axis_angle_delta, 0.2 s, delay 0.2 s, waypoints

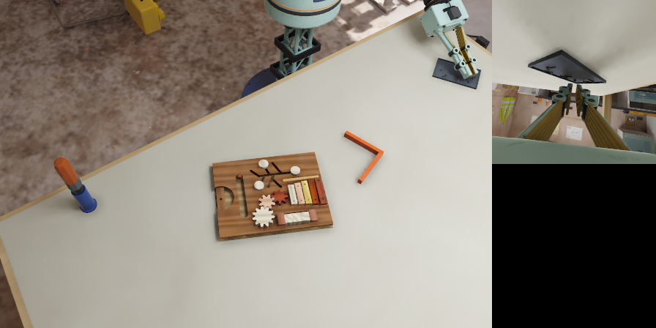R 588 262 39, 90 -17 -40, 18 98 0, 10. Base. Camera 1098 -937 1103, -47 29 -83, 54 84 -1

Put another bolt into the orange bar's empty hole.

position: 0.1 -0.1 -0.5; rotation: -0.18 0.22 -0.96 0.3; gripper: 1.0
base: 0.0 0.0 0.0
